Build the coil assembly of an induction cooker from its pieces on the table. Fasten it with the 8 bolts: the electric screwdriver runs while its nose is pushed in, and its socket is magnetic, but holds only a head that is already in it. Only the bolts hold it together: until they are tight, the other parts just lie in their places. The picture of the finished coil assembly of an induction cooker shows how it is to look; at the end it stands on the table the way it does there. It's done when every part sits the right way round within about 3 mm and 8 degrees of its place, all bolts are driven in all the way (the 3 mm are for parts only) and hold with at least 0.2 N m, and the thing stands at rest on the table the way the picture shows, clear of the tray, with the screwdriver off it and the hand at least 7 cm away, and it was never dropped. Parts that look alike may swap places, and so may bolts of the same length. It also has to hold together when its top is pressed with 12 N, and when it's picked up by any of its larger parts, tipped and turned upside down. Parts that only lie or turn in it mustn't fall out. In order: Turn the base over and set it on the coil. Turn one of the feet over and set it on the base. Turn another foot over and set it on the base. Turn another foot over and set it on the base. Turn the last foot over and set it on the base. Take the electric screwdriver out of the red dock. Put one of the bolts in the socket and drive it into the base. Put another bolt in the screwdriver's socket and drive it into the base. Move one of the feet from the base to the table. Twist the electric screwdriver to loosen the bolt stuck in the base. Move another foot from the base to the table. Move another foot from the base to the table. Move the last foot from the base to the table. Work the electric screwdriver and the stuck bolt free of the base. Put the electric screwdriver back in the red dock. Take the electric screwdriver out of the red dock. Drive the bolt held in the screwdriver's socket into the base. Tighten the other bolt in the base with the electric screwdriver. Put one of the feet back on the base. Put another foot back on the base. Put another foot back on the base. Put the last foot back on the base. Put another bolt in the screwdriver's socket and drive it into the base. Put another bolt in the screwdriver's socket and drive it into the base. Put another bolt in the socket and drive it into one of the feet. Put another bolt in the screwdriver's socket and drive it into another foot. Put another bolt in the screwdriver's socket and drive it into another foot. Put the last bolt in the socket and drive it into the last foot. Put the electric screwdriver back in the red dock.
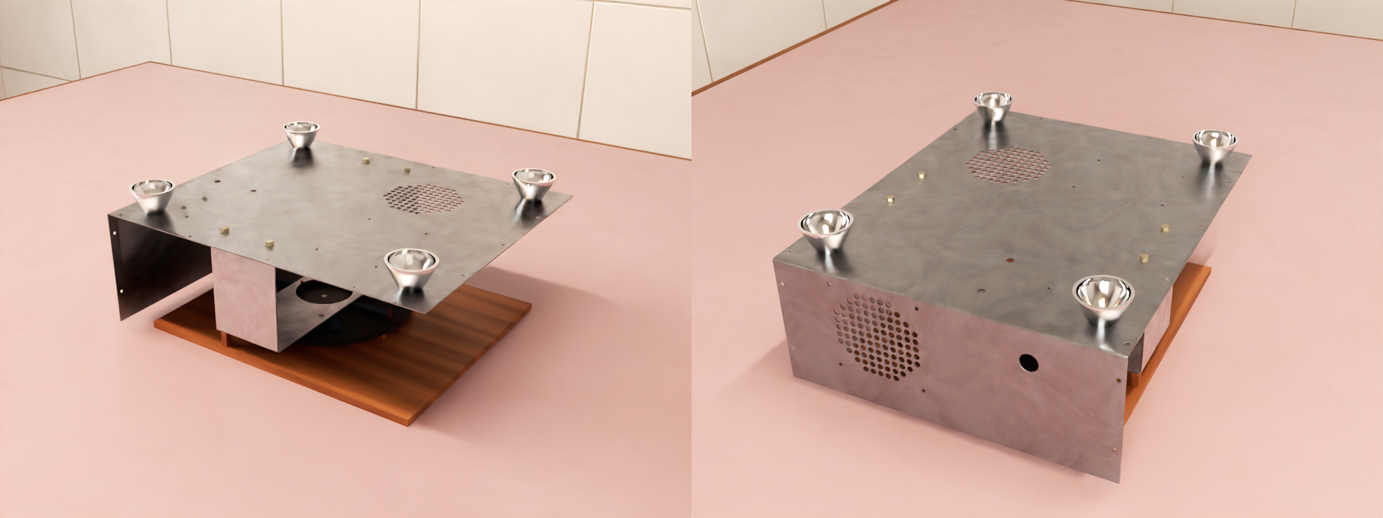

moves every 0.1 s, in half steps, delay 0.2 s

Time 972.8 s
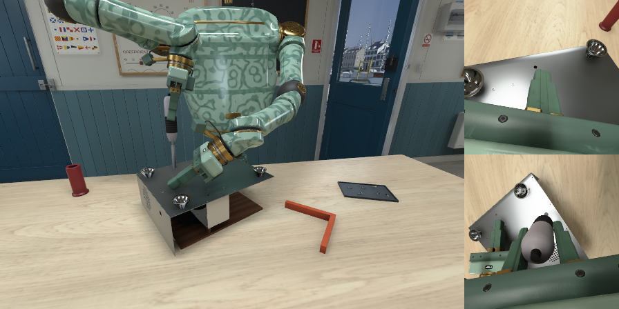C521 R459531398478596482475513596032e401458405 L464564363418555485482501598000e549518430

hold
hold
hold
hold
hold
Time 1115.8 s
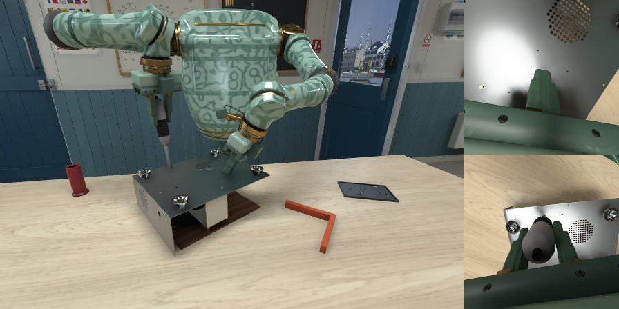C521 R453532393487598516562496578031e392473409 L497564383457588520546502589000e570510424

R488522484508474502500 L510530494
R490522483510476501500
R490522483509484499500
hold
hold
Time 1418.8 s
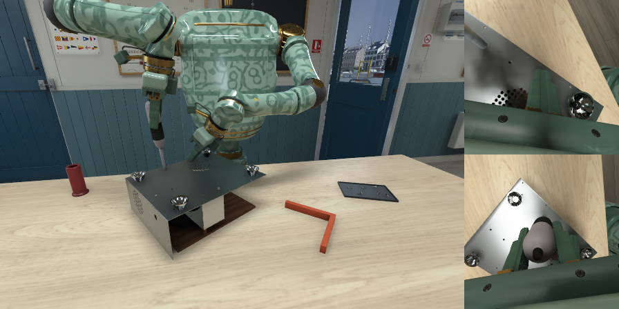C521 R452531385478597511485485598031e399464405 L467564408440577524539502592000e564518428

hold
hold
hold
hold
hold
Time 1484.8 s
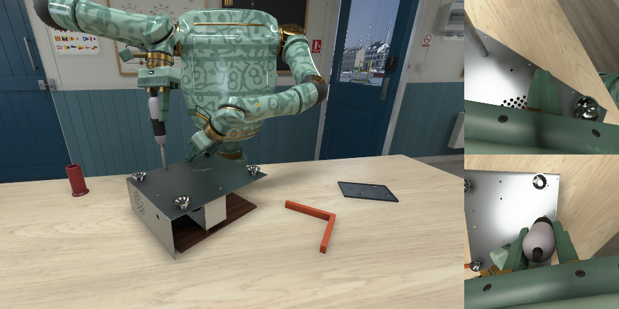C521 R452530390491597477414504550031e387461414 L466564407435570530542500591000e564515426

hold
hold
hold
hold
hold
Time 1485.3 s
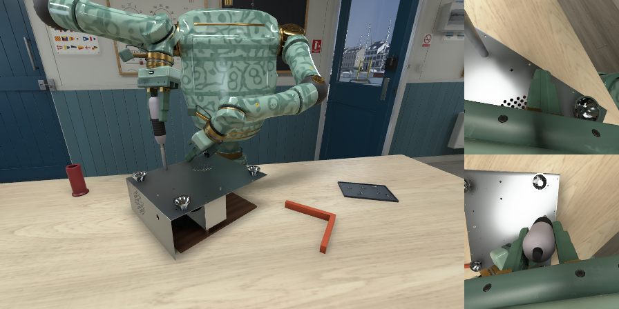C521 R452530390491597476414504550031e387461414 L466564407435570530542500591000e564515426

L501512502
hold
L501514502
hold
L501516502
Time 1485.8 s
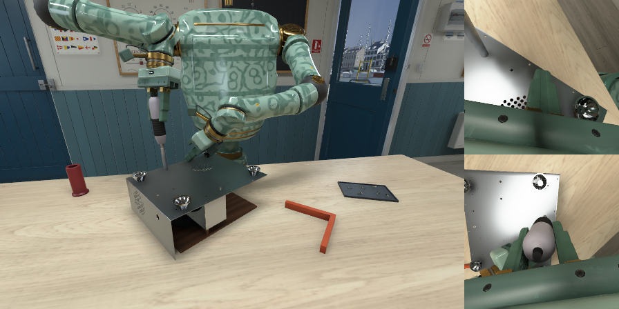C521 R452530391491597476413504550031e387461414 L466564407435570530542500591000e564515426

hold
hold
hold
hold
hold
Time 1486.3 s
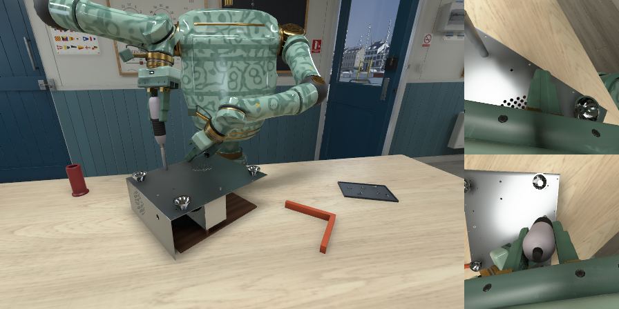C521 R452530391491597476414504550031e387461414 L466564407435570530542500591000e564515426

hold
hold
hold
hold
hold
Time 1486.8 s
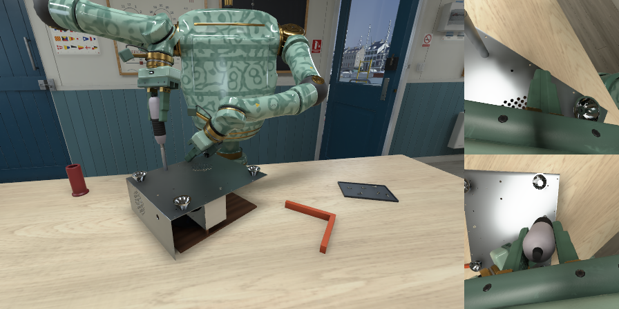C521 R452530391491597476414504550031e387461414 L466564407435570530542500591000e563515426

L503516505
hold
hold
hold
hold
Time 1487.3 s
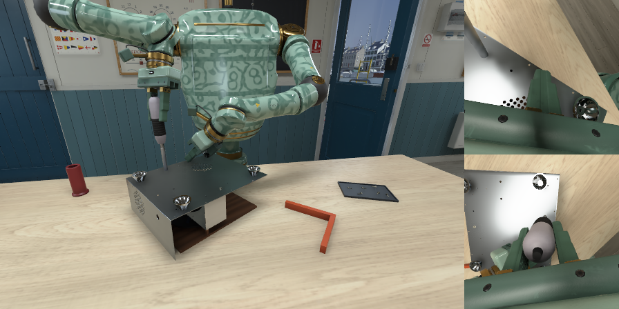C521 R452530391491597476413504550031e387461414 L466564407435570530542500591000e564515426

hold
hold
hold
hold
hold
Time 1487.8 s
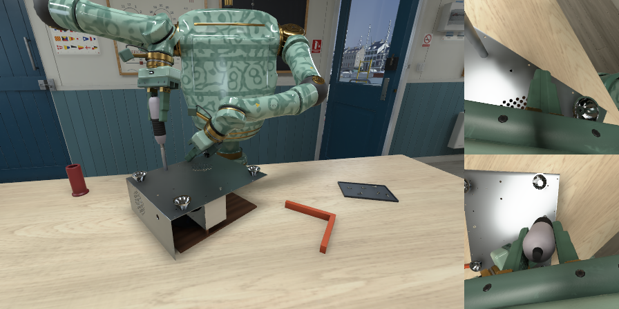C521 R452530391491597476413504550031e387461414 L466564407435570530542500591000e564515426

hold
hold
hold
hold
hold
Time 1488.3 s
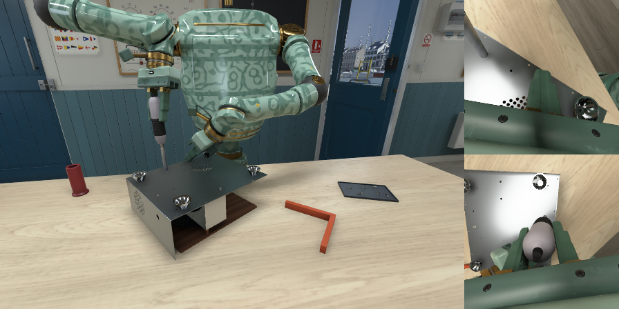C521 R452530391491597476413504550031e387461414 L466564407435570530542500591000e564515426

L502518503
hold
hold
L504520502
hold
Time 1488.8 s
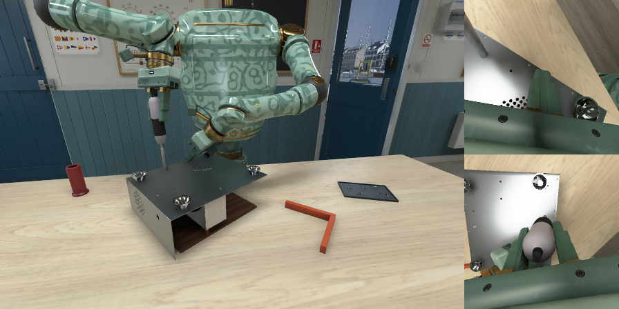C521 R452530391491597476413504550031e387461414 L465564407435570530542500591000e564515426

L504522502
hold
hold
hold
hold
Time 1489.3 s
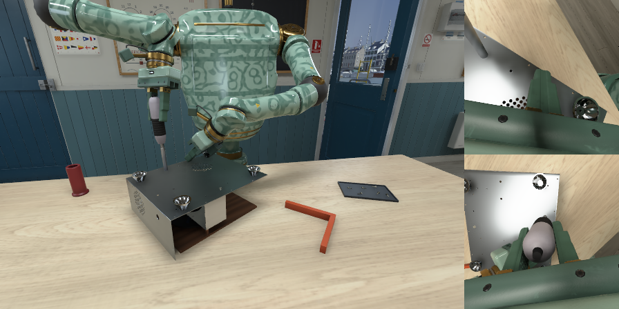C521 R452530391491597476414504550031e387461414 L465564407434569530542501591000e564516426

hold
hold
hold
hold
hold
